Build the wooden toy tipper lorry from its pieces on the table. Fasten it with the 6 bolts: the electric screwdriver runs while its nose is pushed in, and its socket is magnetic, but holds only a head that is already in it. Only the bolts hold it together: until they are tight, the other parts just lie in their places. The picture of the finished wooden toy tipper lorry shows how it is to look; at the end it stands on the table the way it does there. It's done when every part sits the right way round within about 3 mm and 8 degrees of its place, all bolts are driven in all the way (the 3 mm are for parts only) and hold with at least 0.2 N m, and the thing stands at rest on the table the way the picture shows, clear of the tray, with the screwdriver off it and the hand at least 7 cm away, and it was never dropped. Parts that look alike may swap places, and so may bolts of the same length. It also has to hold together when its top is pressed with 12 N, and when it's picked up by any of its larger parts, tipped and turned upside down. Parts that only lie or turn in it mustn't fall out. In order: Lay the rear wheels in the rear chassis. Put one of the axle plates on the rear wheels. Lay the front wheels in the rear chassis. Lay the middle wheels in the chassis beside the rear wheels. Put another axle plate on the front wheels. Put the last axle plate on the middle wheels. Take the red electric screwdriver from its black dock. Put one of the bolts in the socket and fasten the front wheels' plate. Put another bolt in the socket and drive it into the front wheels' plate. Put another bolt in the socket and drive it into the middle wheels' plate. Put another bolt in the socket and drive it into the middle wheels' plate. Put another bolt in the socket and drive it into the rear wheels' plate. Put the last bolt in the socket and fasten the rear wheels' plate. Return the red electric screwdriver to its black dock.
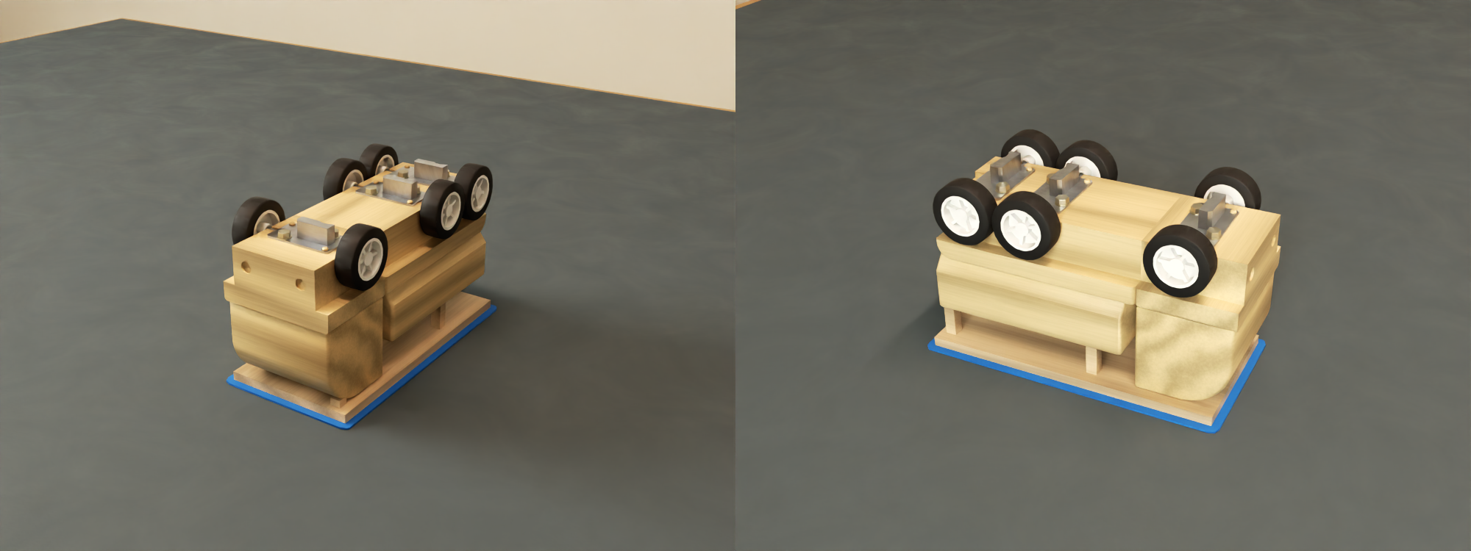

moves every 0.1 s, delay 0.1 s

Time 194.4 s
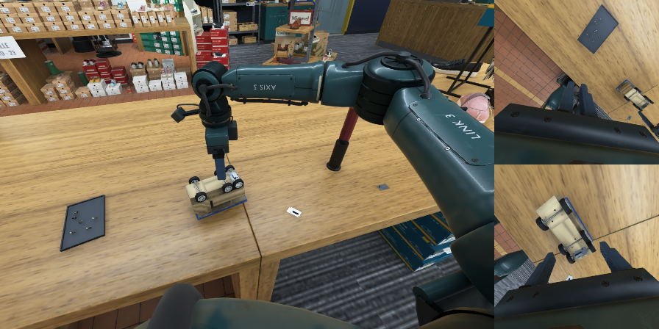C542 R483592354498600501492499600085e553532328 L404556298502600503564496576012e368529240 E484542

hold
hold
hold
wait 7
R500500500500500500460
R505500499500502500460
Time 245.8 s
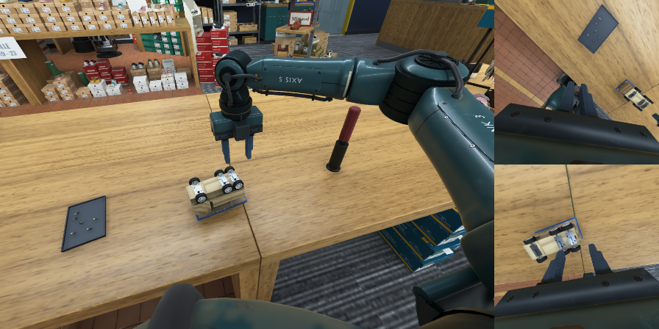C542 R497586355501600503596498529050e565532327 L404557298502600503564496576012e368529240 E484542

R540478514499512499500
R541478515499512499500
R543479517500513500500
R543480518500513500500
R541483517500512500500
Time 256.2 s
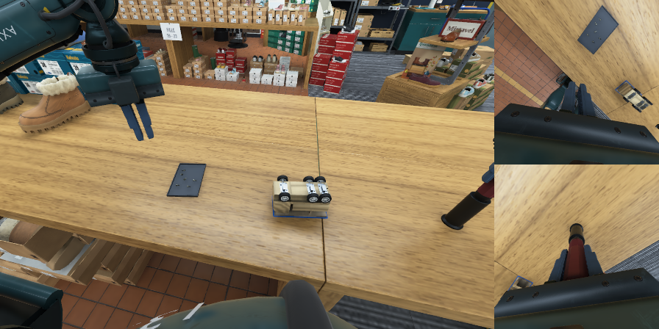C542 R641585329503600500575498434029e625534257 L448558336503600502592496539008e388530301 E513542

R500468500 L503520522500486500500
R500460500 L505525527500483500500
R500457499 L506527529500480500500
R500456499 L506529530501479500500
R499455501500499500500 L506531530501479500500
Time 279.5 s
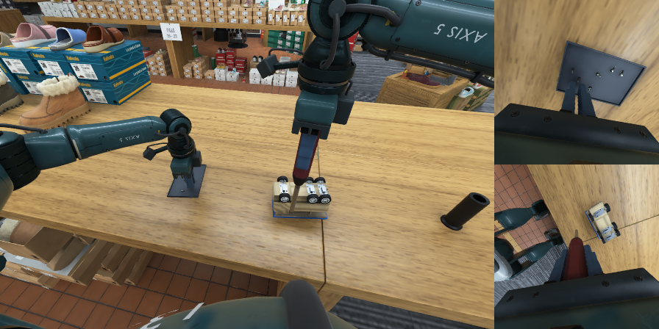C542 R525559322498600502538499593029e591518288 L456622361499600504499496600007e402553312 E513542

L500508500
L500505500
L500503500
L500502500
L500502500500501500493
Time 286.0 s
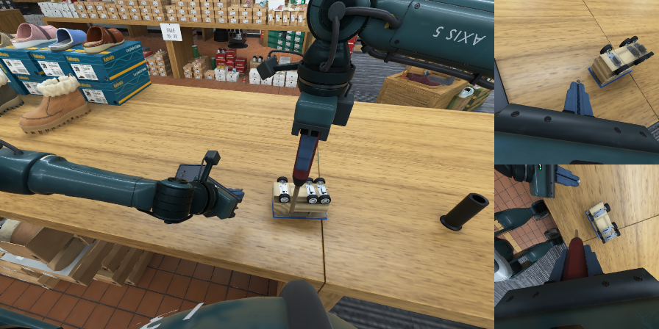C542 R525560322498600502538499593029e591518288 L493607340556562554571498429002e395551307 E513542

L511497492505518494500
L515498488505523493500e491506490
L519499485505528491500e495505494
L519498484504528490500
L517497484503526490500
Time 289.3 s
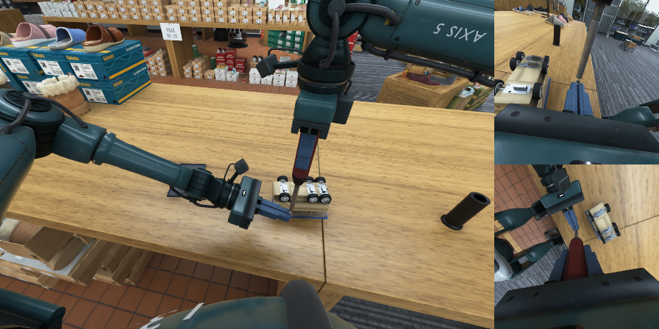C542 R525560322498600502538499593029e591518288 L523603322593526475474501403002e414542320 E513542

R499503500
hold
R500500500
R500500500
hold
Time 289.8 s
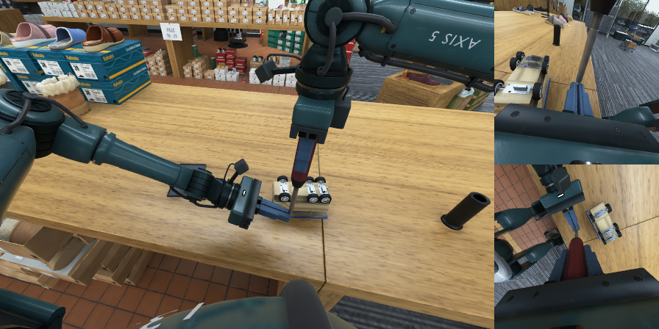C542 R525561322498600502538499593029e591519289 L523603322593526475474501403002e414542320 E513542

hold
hold
hold
hold
hold
hold
hold
R500500500
hold
hold
R500500500
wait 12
R501498500
hold
R501500499
R500501500
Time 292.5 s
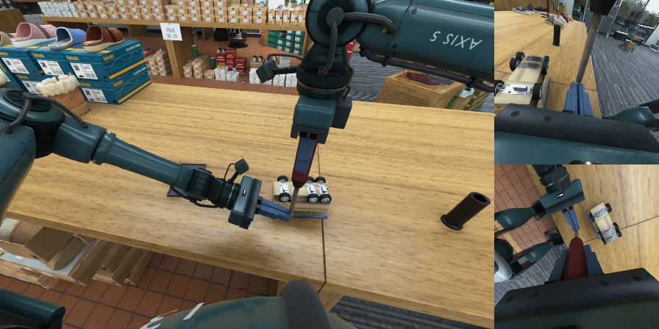C542 R525561322498600502538499593029e591519289 L523603322593526475474501403002e415542320 E513542

R500501502
hold
R499500500
R498500499
R499500498
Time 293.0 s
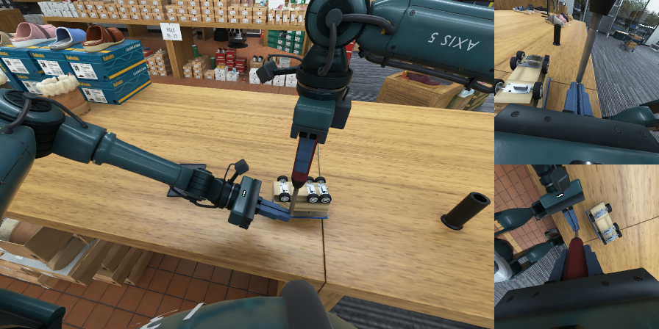C542 R525562322498600501538500593029e591519289 L523603322593527476474501403002e415542320 E513542

R500500498
R502500498 L501499500500500499500
R502500499
R502500500
R501500501
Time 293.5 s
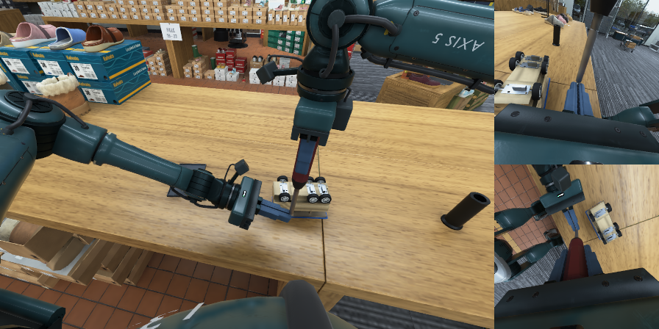C542 R525561322498600502538499593029e591519288 L523603322593526475474501403002e415542320 E513542

R500500501
R499500500 L499499500
hold
hold
hold
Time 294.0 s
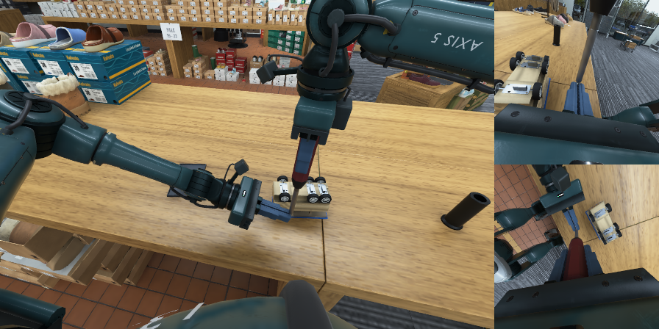C542 R525561322498600502538499593029e591519288 L523603322593526475474501403002e414542320 E513542

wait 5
R500501500500501500500
R500500500500505500500
R500500500500509500500
R500500500500514500500
R500500500500520500500
R500500500500524500500
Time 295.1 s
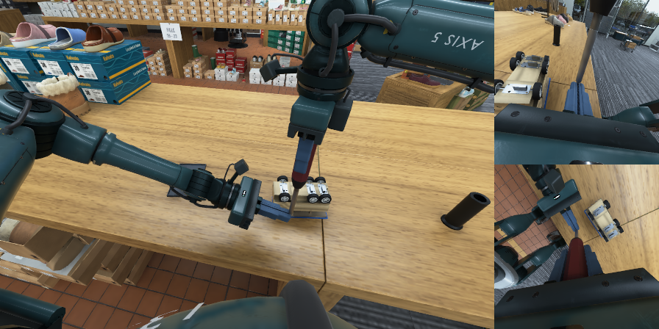C542 R525561322498600502550499587029e591519288 L523603322593526475474501403001e414542320 E513542

R500500500500526500500
R500500500500526500500
R500500499501524499500
R499500499501524499500
R499500500500526500500
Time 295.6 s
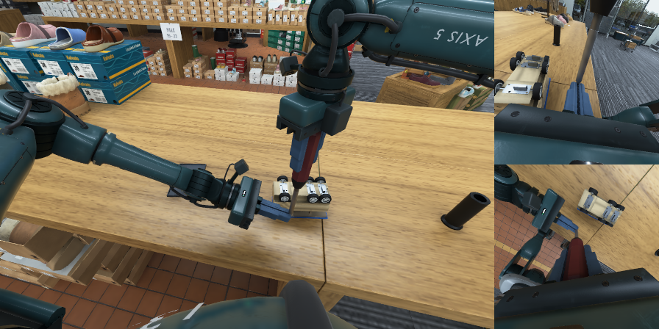C542 R526561321500600503584499554029e591517288 L523603322593526475474501403002e414542320 E513542

R500500500500526500500
R500500500500524500500
R500500500500523500500e500492498
R500500500500523500500
R500500499500519500500
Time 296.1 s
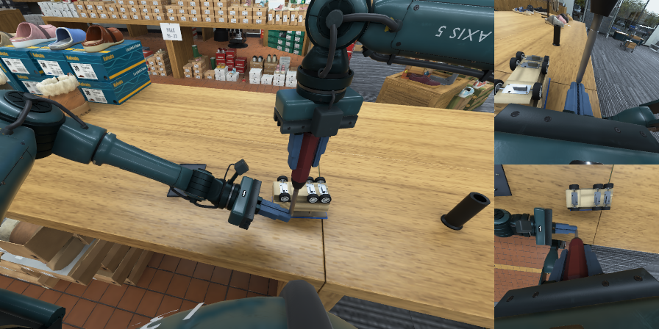C542 R525562320501600502600498509029e591514287 L523604322593526475474501403001e414542320 E513542

R499500500500512500500
R500500500
R500500500500499500500
R500501500
R500501500500498500500
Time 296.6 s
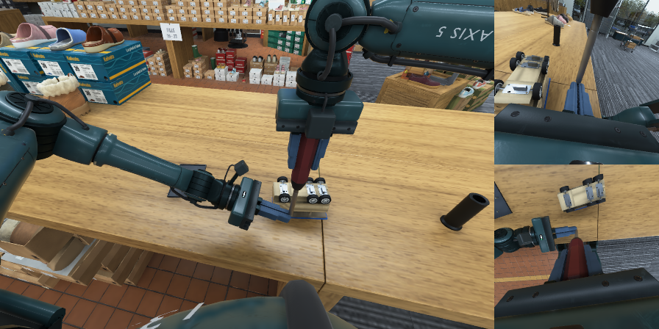C542 R525562320502600502600498491029e591513286 L523604322593526475474501403002e415543320 E513542

R500501500500498500500
hold
R500500500
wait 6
R500500499501501500500
R500499499501506500500
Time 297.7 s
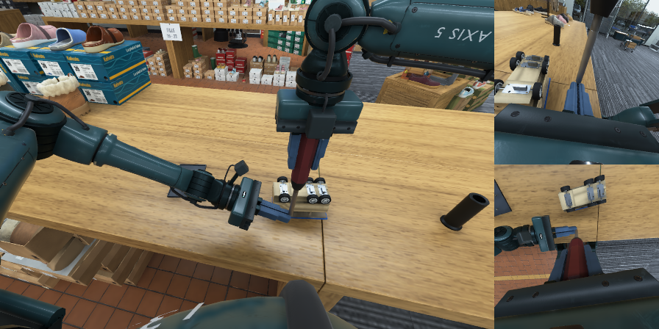C542 R525562320502600502600498493029e591513286 L523604322593526475474501403002e415543320 E513542

R500499500500511500500
R500500500500517500500
R499499500500521500500
R500499500500523500500
R500499500500522500500
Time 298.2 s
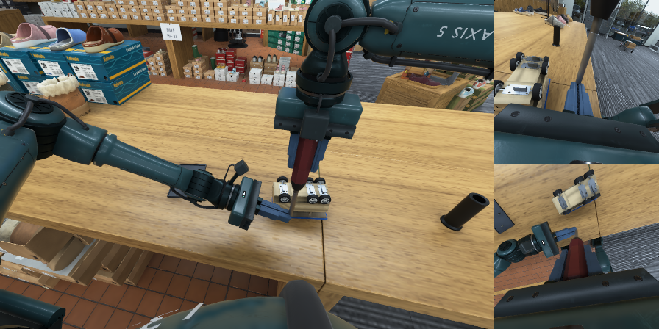C542 R525562319503600502595498468029e591512286 L523604322593526475474501403001e415543320 E513542

R500499500500518500500
R499499500500513500500
hold
R500500500500499500500
R500500500500497500500
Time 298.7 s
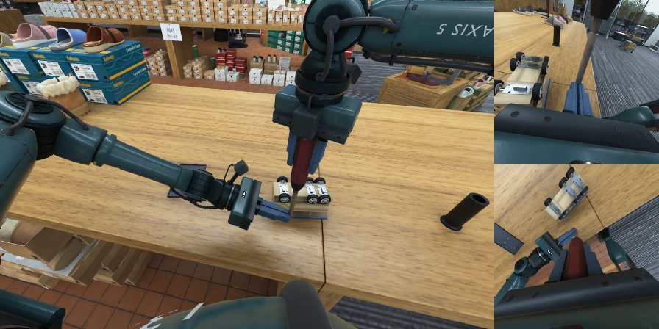C542 R525563319503600501582498442029e590510285 L523604322593526475474501403002e415543320 E513542

R500500500500497500500
hold
hold
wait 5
L500500500500500500514
L500500500500500500508
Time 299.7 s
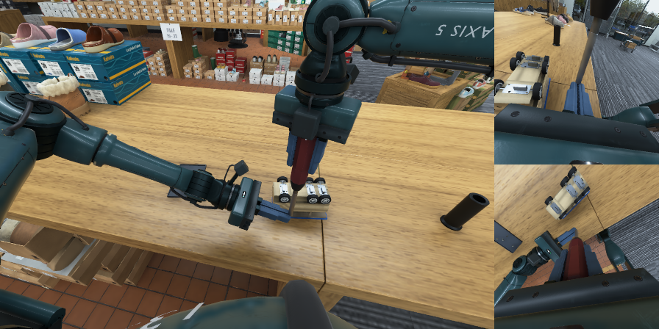C542 R525563319503600501584498445029e590511286 L523604322593526475474501403002e415543320 E513542

hold
hold
R500497500 L497501501
R501494500 L491502502
R501492500 L490503502
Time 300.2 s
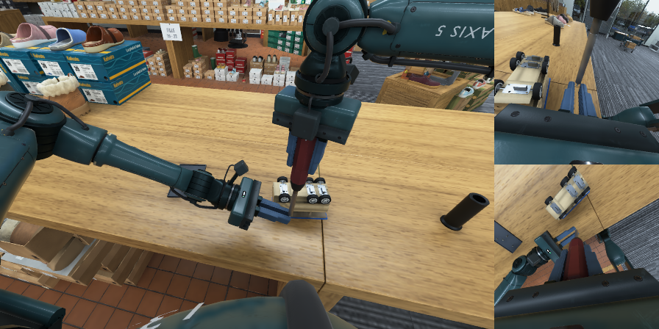C542 R525563319503600501584498445029e590511286 L522604322593526475474501403009e414543320 E513542

R500491499 L494501501
R500492499
hold
hold
hold
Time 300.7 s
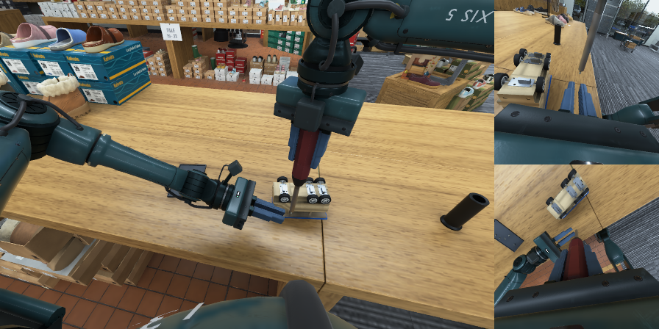C542 R525559319503600501584498445029e590509285 L520605323593526475474501403009e413542319 E513542

hold
hold
hold
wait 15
R500498501 L498500500
R499496502 L495501501
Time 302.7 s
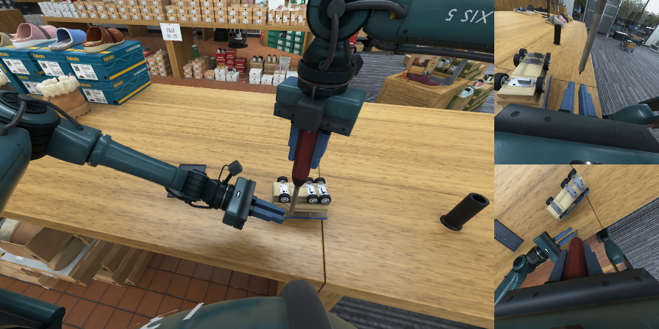C542 R525559319503600501584498445029e590509285 L519605323593526475474501403009e413542319 E513542

R499494507500496500500 L490501503499499501503
R499494517500490500500 L484500507496495503503e485497493
R498496529500484500500 L480499510492490504503
R495499539500479500500 L479498512489485506496
R495503542501477500500 L479497514485480509500
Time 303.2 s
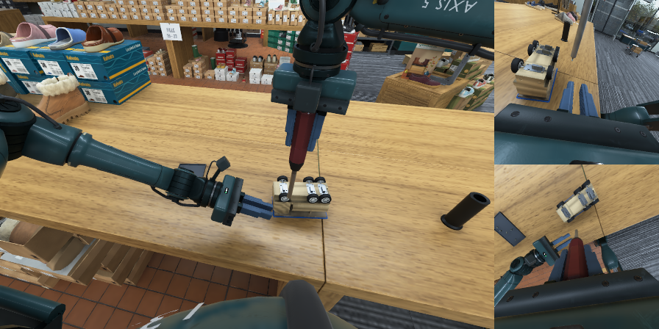C542 R524557329503600501592498462029e586510287 L511604326594529484485492401012e407540316 E513542

R497507538501479500500 L480498515481475510500
R499510530501483500500 L480497516479473510505
R500513520501489499500 L479497516479472509500
R501512511501495500500 L480498516479471507500
R500508504500498500500 L479500516478471506500e476527476
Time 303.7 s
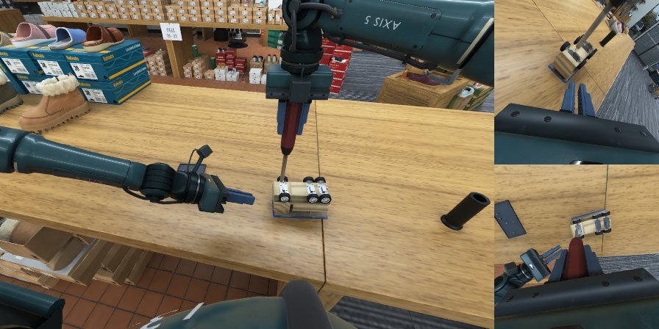C542 R523562346503600502600498492029e575516294 L499603334588546516537458417007e393538306 E513542

R500504501 L477500516479471505500
L477500515481471504500e490511488
R500500499e500499499 L477501514481471503500
L478500514480470502500
L478501513480469502500
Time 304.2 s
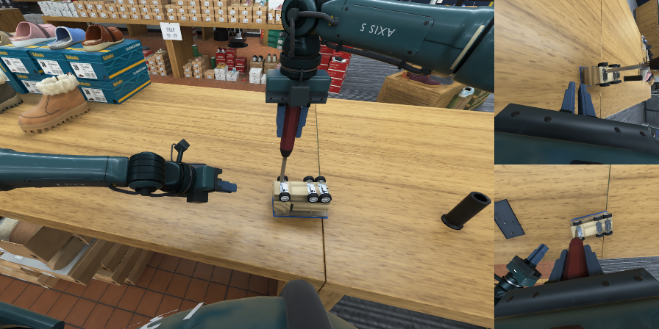C542 R523564346502600502600498493029e575518294 L487603341568563538573439470007e385547297 E513542

L478503512480469502500
L477502512480468501500
L476502512481468500500
L477503512482468500500
L479503511483469500500
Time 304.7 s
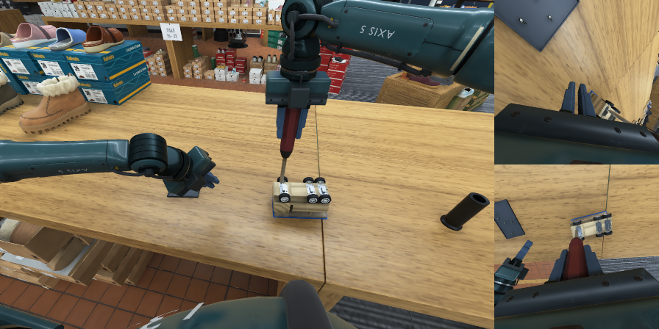C542 R523564347503600502600498493029e575518294 L475604347541580544571442540007e386547298 E513542

L480503511483470501500
L478504511483469501500e508495509
L477505511483468501500
L476506510483467501500
L477507509483467502500
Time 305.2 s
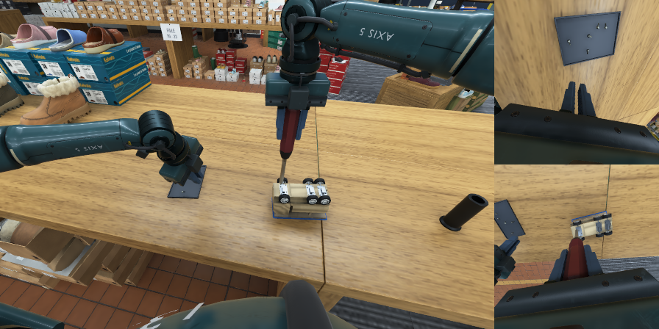C542 R523565347503600502600498493029e575518294 L463607353516594532531465589007e390546303 E513542

L477506509483467503500
L479507509484470503500
L482509507487476502500e510499509
L487512505491483502500
L493514504495489502500
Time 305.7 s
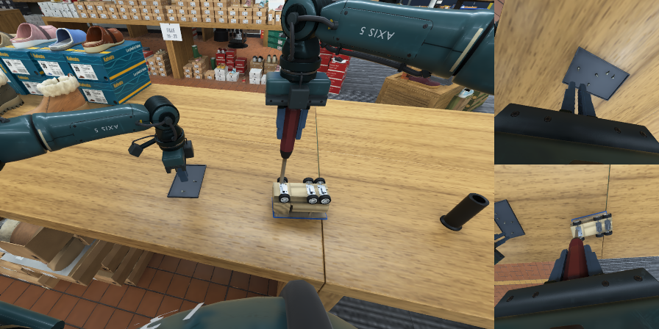C542 R524565346503600502600498493029e575517294 L453610358500600507479493597007e395546308 E513542

L497515502497494501500
L499512501
L500508500
hold
hold
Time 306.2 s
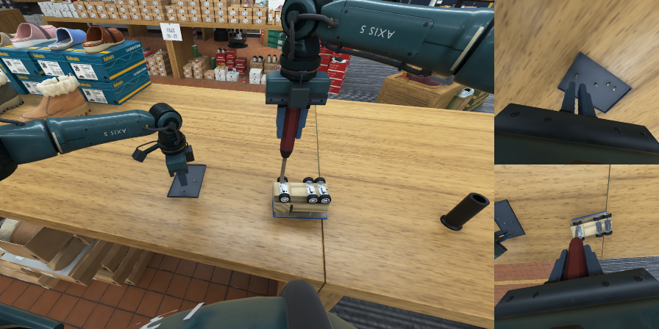C542 R523564347503600502600498493029e575518294 L452616359498600503471497596007e398548309 E513542

hold
hold
hold
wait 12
R500500500
R500502500
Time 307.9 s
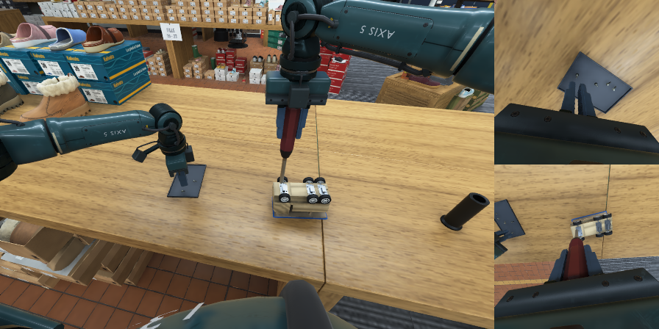C542 R523564347503600502600498493029e575518294 L452616359498600503471496596007e397548309 E513542

R500503499
R501504499
R501503499
R500502500
R500501500
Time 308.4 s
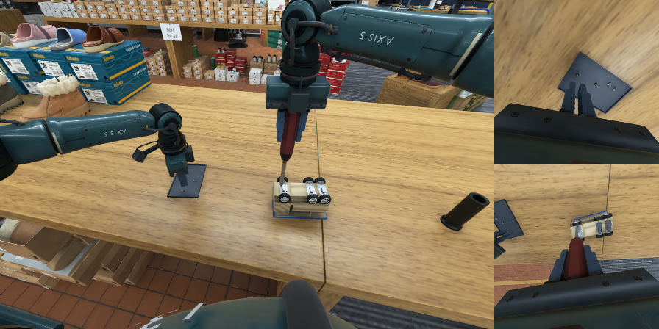C542 R524567346503600502600498493029e576518294 L452616359498600503471496596007e397548309 E513542

hold
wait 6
R500500500
R500501500
R500501500
R500501500
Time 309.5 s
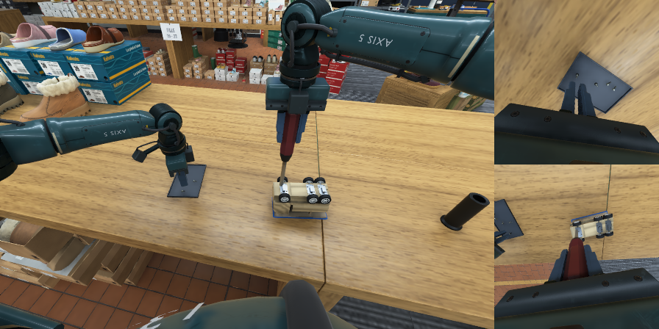C542 R524567346502600502600498493029e576519295 L452616359498600503471496596007e397548309 E513542

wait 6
R500503500
R500505500
R500506500
R500506500
R500506500
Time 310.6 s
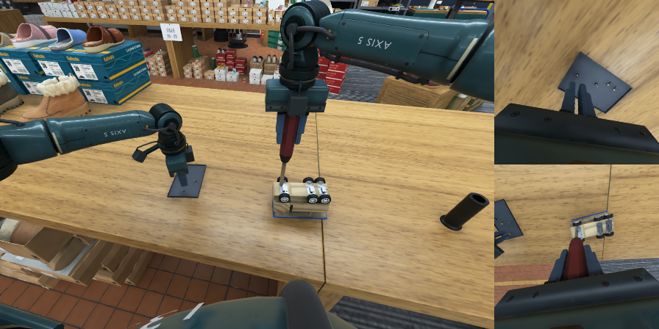C542 R524568346503600502600498493029e576519295 L452616359498600503471496596007e398548310 E513542

hold
hold
hold
hold
R500505501
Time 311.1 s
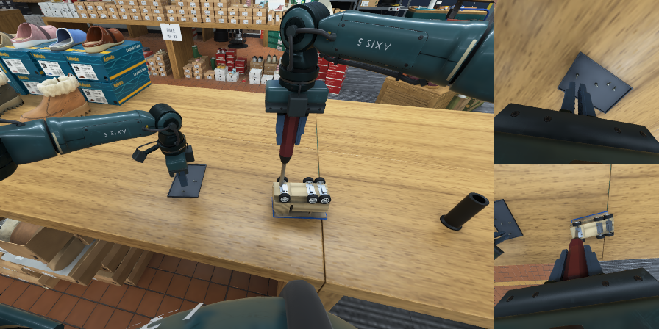C542 R524568346503600502600497493029e576519295 L452616359498600503471496596007e398548310 E513542

hold
hold
R500505500
hold
hold
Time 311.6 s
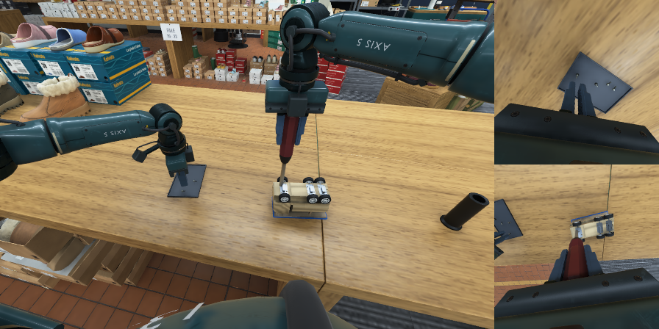C542 R524569347503600502600497493029e576520295 L452616359498600503471496596007e398548310 E513542

hold
hold
R500505501
hold
R500505500
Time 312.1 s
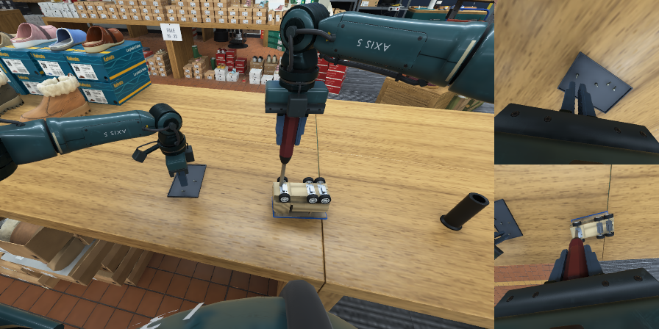C542 R524569347503600502600497493029e576520295 L452616359498600503471496596007e398548310 E513542

R500505500
hold
hold
hold
R500505500
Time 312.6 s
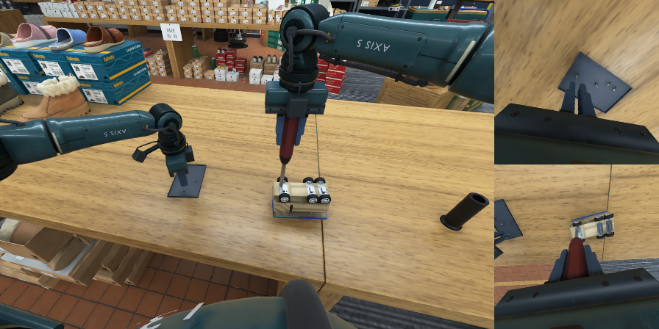C542 R524569346503600502600497493029e576520295 L452616359498600503471496596007e397548310 E513542

hold
hold
R500505501
hold
hold
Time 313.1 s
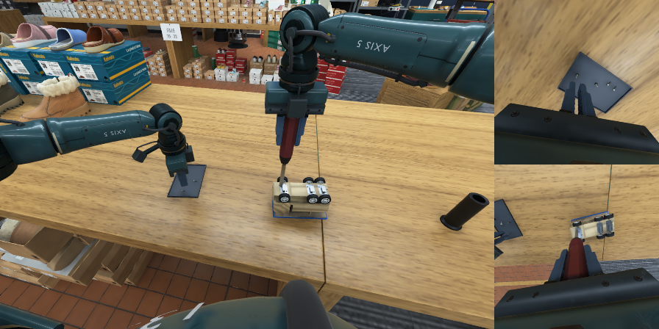C542 R524569347503600502600497493029e576520295 L452616359498600503471496596007e397548310 E513542

R500505500
hold
hold
hold
hold
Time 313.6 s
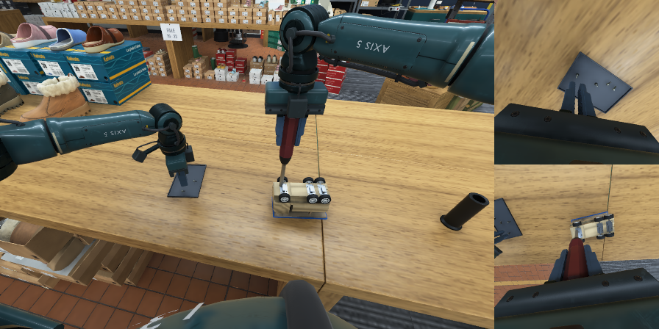C542 R524569346503600502600497494029e576520295 L452616359498600503471496596007e397548310 E513542

hold
hold
Re503517503
hold
R501506501
hold
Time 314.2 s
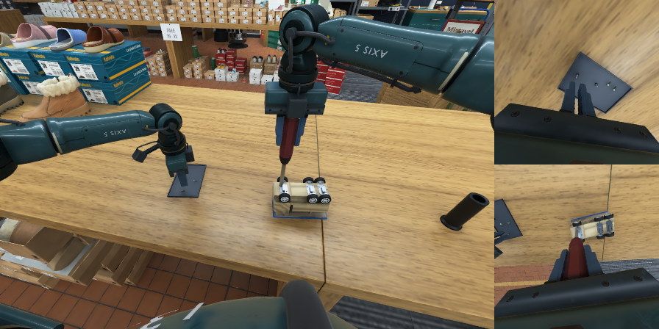C542 R523569346503600502600497493029e576523296 L452616359498600503471496596007e397548310 E513542

hold
hold
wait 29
R500504500 L500504500
R500503500 L500507500500501500500
R500501500 L500510500
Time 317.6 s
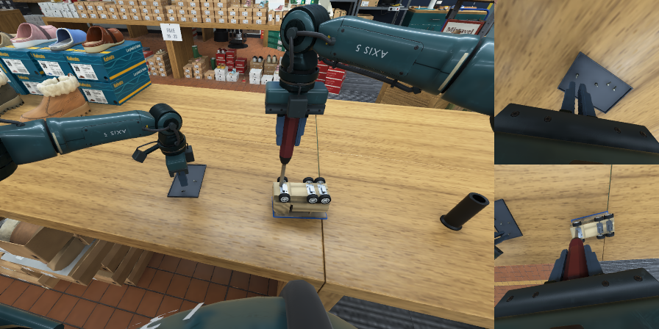C542 R524569347503600502600498493029e576523296 L452617359499600503471496596007e397549310 E513542

R500498500 L500512500500501500500
R501492501 L500514500500501500500
R501487500 L500513499500501500500
R501480498500497500500 L500509499
R500480495501492500500 L500506499
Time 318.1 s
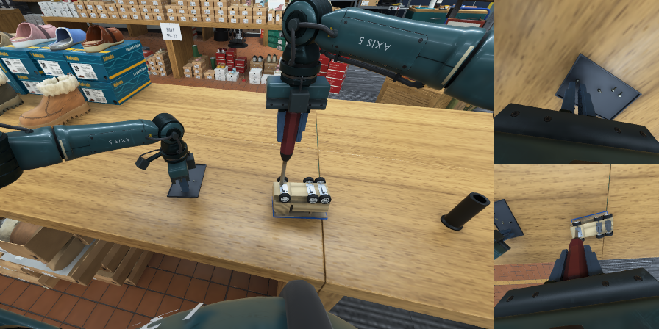C542 R524566346502600502600498493029e576522295 L452623358498600503473497596007e398551309 E513542

R501483490500485500500 L500504500
R502486483500479500500 L501502500500500500493
R501489478500472500500
R501493477500468500500
R501497477499468500500
